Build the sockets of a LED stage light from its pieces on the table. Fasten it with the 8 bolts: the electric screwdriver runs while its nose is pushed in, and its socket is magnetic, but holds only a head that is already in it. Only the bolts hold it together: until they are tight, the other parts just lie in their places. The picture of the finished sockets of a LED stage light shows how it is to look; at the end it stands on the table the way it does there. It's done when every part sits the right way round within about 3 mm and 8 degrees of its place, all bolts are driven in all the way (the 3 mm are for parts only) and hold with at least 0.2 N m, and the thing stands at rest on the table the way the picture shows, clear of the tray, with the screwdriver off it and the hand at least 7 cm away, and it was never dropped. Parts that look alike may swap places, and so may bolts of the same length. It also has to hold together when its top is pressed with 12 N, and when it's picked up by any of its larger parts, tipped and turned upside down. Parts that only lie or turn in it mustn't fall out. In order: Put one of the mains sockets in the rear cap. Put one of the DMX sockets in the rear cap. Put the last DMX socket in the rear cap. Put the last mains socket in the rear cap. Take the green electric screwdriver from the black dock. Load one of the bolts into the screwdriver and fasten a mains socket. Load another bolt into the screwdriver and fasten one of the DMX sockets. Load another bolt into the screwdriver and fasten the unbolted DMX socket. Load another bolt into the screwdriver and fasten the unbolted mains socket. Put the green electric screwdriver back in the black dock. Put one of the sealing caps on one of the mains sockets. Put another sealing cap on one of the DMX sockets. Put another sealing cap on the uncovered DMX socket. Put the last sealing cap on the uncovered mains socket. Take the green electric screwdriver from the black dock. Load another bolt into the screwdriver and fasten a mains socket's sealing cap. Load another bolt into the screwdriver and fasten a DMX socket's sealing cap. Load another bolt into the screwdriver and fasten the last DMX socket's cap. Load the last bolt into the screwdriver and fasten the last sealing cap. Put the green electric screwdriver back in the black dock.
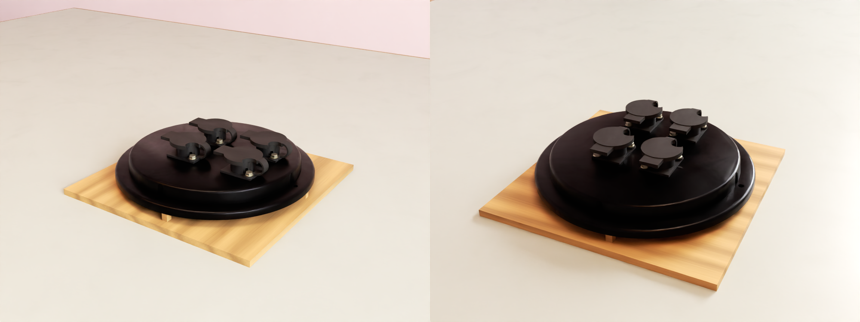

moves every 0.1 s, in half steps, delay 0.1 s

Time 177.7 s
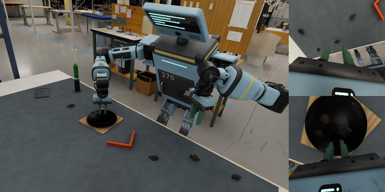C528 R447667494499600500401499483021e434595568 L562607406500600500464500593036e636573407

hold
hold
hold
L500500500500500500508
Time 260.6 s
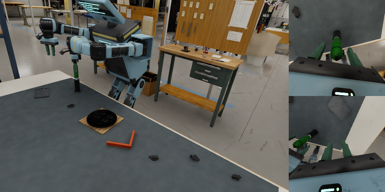C528 R333608587500600500401500513029e317570661 L379633580501600500464500593070e435577527

L500516500
L500508500
hold
hold
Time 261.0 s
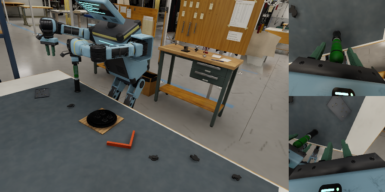C528 R333608587500600500401500513029e317570661 L379635580500600500464500593070e435578527

L500500500500500500460
L500500500500500500460
L500500500500500500460
L500500500500500500460
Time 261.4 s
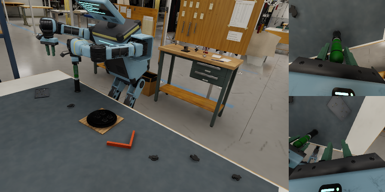C528 R333608587500600500401500513029e317570661 L379635580500600500464500593033e435578527

L500500500500500500467
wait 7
L500498500
L500492500
L500482500
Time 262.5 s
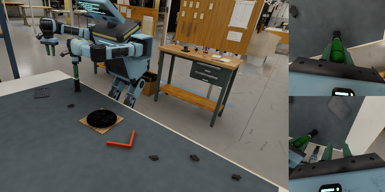C528 R333608587500600500401500513029e317570661 L379634580500600500464500593033e435578527

L500466500
L500450500
L500436503
L499424501
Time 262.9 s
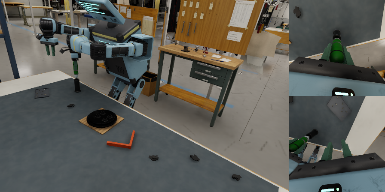C528 R333608587500600500401500513029e317570661 L379624580500600500464500593033e435573527

L500414500e500450506
L500416500
L501428501
L501444501
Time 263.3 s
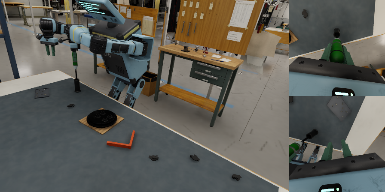C528 R333608587500600500401500513029e317570661 L379607580500600500464500593033e435564529

L499462501
L499476501
hold
L500496500
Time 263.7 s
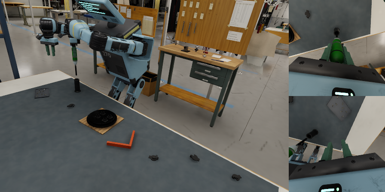C528 R333608587500600500401500513029e317570661 L379601580500600500464500593033e435561529

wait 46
R500500500500500500540
R498506496500500500540 L504496493
R495514490500500500537 L511496483
R489526482 L520498464
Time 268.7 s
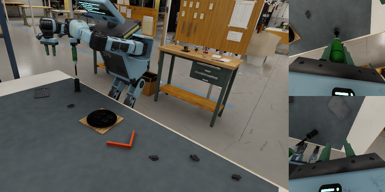C528 R332609586500600500401500513054e316570660 L379601579500600500464500593033e436561528

R485536475 L526500448e536500460
R480550468 L534502433
R477564463 L545502424
R476574461 L550504416e570500442
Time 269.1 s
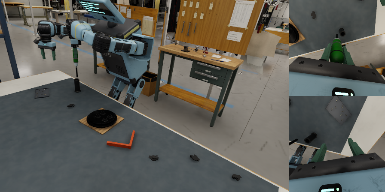C528 R329618580500600500401500513070e316574655 L386602567500600500464500593033e446562517

R474572460 L551502414e580482445
R471570460 L553502416
R468570460e506522467 L553498421
R473570464 L549502423
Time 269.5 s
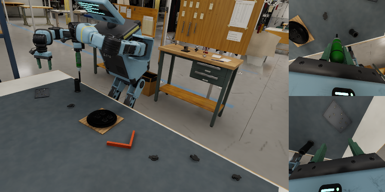C528 R322634571500600500401500513070e317581647 L397603548500600500464500593033e463561506

R480566471 L545506424
R486560479 L538508437
R487544485 L529504453
R493530493 L519506474
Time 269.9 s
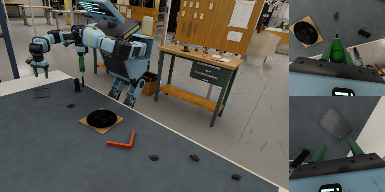C528 R318648565500600500401500513070e318586642 L407604533500600500464500593033e476564501

R496520499 L509506490
R497510500 L503504497
hold
hold
